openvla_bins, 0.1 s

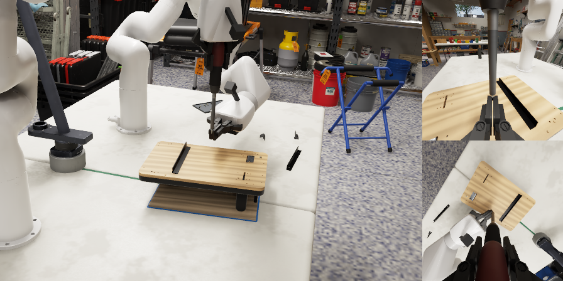R 14 -199 1074, -6 91 40, -90 12 -41, 34. L 14 -25 1173, -51 49 -71, -86 -25 44, 2. Camera 610, 5 -91 -40

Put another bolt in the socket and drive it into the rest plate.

128 128 128 128 128 128 0 128 128 128 128 128 128 0
